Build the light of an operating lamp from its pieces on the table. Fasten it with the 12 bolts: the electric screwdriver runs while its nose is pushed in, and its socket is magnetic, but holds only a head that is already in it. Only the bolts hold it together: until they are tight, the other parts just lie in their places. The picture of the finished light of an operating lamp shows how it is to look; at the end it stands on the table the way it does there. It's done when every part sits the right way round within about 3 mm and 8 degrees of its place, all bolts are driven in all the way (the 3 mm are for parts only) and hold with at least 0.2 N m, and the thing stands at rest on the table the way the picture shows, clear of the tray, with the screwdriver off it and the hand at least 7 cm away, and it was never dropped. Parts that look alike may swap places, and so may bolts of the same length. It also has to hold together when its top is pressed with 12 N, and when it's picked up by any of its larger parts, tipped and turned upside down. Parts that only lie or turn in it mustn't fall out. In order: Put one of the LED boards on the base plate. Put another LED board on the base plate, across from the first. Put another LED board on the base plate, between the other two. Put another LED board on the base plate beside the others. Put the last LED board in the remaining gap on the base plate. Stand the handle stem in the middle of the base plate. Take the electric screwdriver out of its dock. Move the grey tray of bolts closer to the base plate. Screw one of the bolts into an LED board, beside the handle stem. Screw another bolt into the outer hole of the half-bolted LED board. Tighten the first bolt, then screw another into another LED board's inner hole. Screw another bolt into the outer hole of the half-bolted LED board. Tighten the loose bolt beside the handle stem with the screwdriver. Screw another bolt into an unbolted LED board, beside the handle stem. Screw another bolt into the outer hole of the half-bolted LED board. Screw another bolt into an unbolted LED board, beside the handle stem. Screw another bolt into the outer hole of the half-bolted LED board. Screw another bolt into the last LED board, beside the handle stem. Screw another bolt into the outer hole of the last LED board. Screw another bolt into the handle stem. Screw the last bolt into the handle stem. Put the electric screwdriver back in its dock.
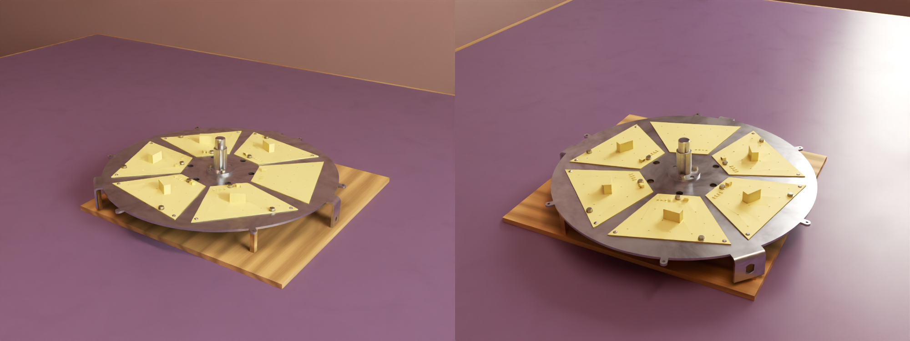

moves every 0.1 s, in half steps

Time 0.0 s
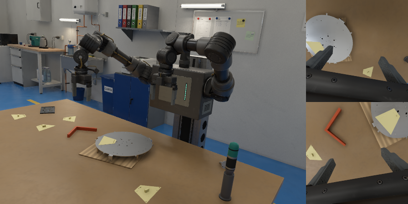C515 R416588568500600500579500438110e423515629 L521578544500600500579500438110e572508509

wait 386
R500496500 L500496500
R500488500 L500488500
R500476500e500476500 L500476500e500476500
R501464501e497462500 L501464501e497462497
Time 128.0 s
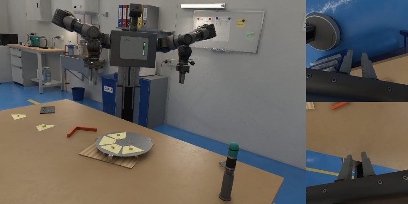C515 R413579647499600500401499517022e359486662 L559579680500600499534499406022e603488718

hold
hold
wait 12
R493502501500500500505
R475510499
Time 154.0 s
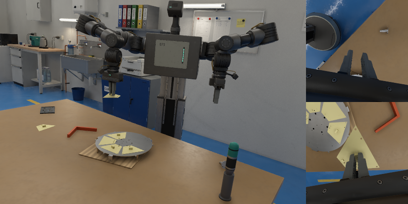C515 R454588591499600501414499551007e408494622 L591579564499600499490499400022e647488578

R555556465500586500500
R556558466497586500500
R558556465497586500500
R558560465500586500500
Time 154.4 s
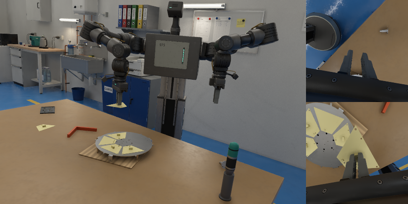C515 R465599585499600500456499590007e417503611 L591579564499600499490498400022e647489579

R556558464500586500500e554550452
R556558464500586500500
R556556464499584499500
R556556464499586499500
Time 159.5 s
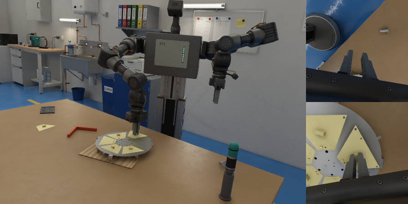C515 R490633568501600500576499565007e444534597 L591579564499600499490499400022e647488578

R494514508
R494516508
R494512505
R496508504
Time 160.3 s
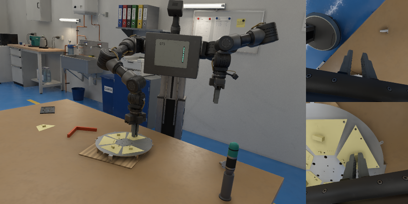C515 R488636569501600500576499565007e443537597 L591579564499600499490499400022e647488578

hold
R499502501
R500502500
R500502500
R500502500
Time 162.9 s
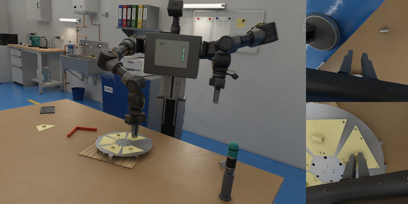C515 R488637570500600500577500564015e443537598 L591579564499600499490498400022e647488578

hold
R500500500500500500500
hold
R500498500
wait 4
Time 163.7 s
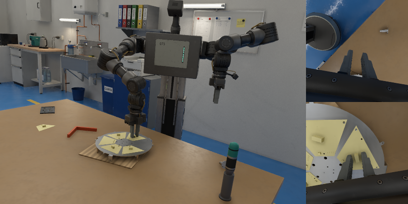C515 R488637569500600500577500564022e444537597 L591579564499600499490499400022e647488578

R500500500
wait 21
R500486500
R499464501500500500505e492470497
R487442504500496500500
R467430509500490500504
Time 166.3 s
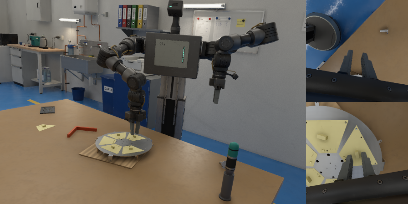C515 R488632570500600500576500565027e442533597 L591579563499600499490499400022e647488578

R439442516500480500500
R410470524500470500500
R393496529500464500500e415478541
R390506529501464499500
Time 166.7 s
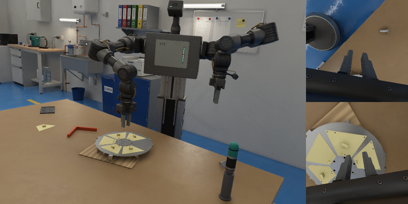C515 R472624574500600500563500577027e427526603 L591579564499600499490498400022e647488578

R390506529501464499500
R390502529501464501500
R389502530500464503500e432482556
R390504529500464500500
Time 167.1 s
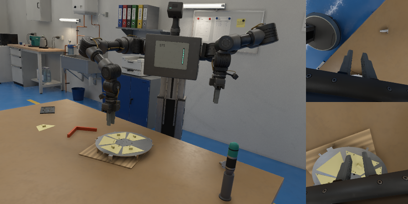C515 R451625579500600500543500590026e412523613 L591579564499600499490499400022e647489579

R389504530500464500500
R390506529500462500500
R390502526500462500500
R390502526500464500500
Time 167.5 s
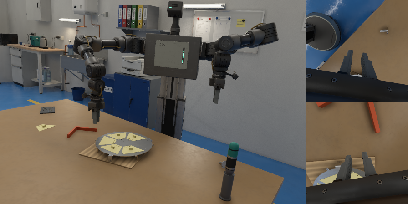C515 R432626584500600501522499598026e401521626 L591579564499600499490499400022e647489579

R389504528500464500500
R387504529499464501500
R389504530499464501500
R389504530499464501500e469508554
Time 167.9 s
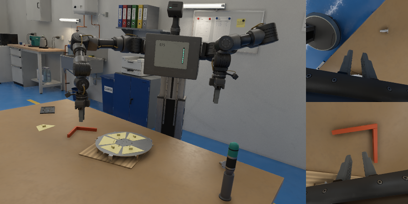C515 R407627591500600500494500600026e393520637 L591579564499600499490499400022e647489579

R390504529500462500500
R390504529501462501500
R390506529501462501500e485512533
R392504528499464501500
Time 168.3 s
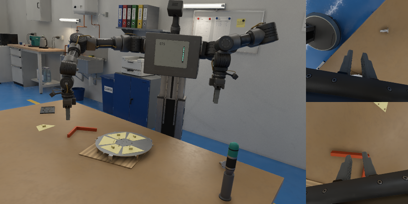C515 R386628596500600501470499595026e389522645 L590579564499600499490498400022e647488578

R389504528499464501500
R390502526499464501500e497516511
R390506529500462500500
R390506532500462500500e507532488
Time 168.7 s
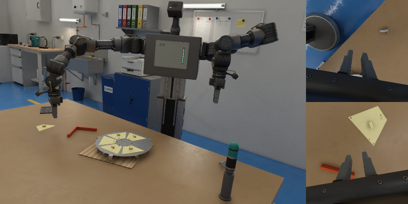C515 R365628602500600500447500585026e388525648 L591578564499600498490498400022e647488579

R402522527501466501500
R423546520500474503500
R454560513500484503500
R480556505
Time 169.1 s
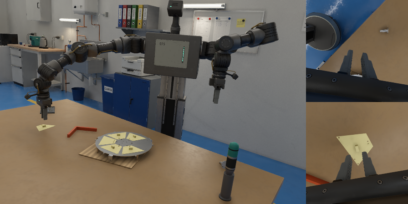C515 R349635606500600501433500574026e393536641 L591579564499600499490499400022e647488578

R496538498500498500500
R501518499
hold
hold
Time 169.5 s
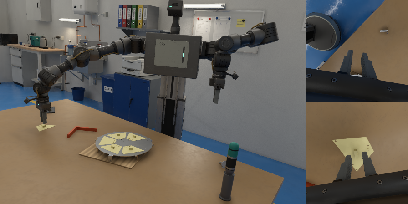C515 R348640606500600501432500573026e396541639 L591579564499600499490499400022e647488578

hold
hold
hold
R500500500
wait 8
R500504500
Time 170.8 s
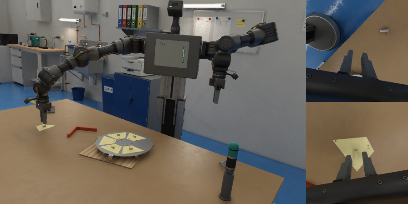C515 R348640606500600501432500573026e396541639 L591579564499600499490499400022e647488578

R500516500
R501526499
R501532499
R501528499
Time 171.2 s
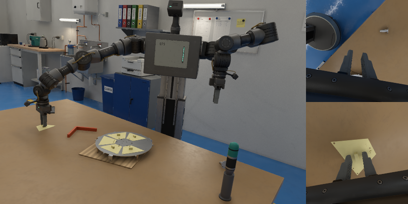C515 R348645606500600501432500573026e398546637 L591579564499600499490499400022e647488578

hold
hold
R500500500
R500500500500500500474
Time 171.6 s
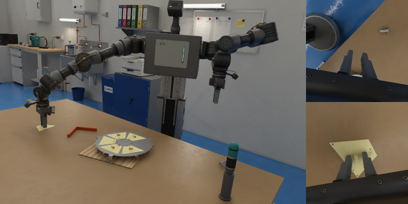C515 R348647606500600501432500573026e400549636 L591579564499600499490498400022e647488578

hold
hold
hold
hold
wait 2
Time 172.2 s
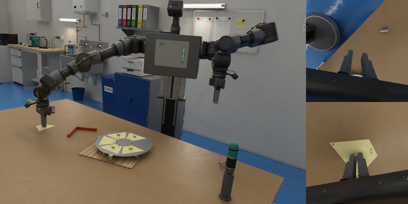C515 R348647606500600501432499573007e400549636 L591579564499600499490499400022e647488578

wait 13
R500488500
R501464501
R507436499
R521414494
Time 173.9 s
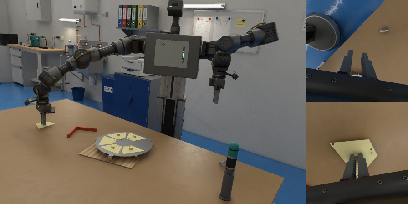C515 R349641606500600501432499573007e395542639 L590579563499600499490499400022e647488578

R549420485500498500500
R580448471500494500500
R602476462500490500500
R612492456500488500500
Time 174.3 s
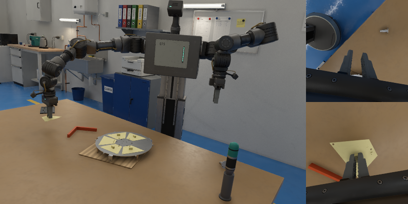C515 R362630601499600500430499571007e389528646 L591579564499600499490498400022e647488578

R612496458500490500500
R613496457499490499500
R613496460500490497500e512492469
R610496460501490499500
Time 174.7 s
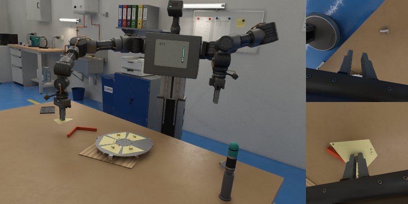C515 R384629593499600500425499566007e390527644 L591579564499600499490499400022e647488578

R612496458501490499500
R612496458500490500500
R612496461500490500500
R612498461500490500500
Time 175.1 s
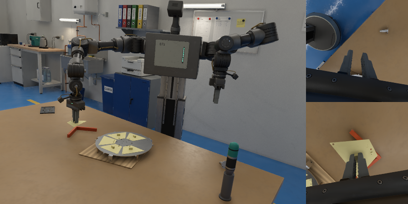C515 R403628586499600500421499561007e394527635 L591579563499600499490499400022e647488578

R610496460500490500500e542500439
R612496458501490499500
R609494458501490499500
R612496458501490499500
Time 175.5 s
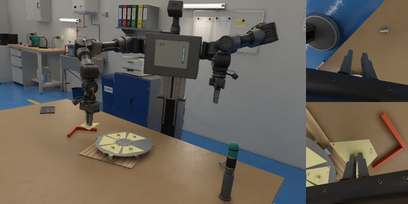C515 R427628577499600501417499555007e403527623 L591579564499600499490499400022e647488578

R612496461500490500500
R612496461500490500500
R609496461500490500500
R607494460500490500500e578500440
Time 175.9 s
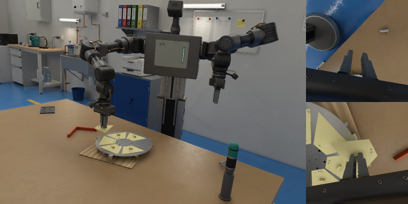C515 R448627569499600501413499549007e417529611 L591579564499600499490499400022e647488578

R607494460500490500500
R610494457500490500500
R609498458500490500500
R609496458497490500500
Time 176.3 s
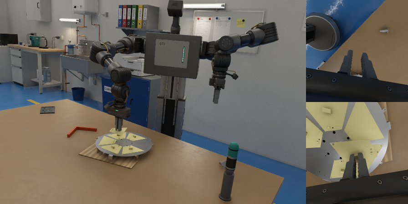C515 R470626561499600501410498543007e434529600 L591579564499600499490499400022e647488578

R607496460497492500500
R610494460500492500500
R605506462500490500500
R587528467
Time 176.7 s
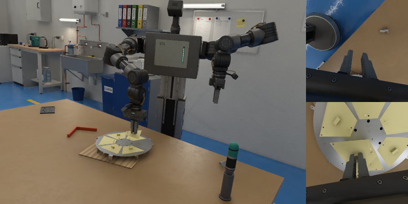C515 R491626553499600501407498538007e455531593 L591579564499600499490498400022e647488578

R557546479499494501500
R527552491
R506540497
R499522501
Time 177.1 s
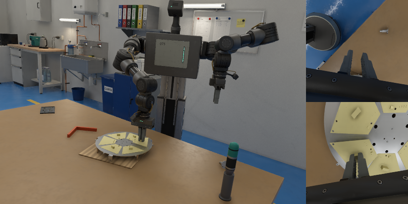C515 R498634550498600500406498535007e466537592 L591579563499600499490499400022e647488578

hold
hold
hold
hold
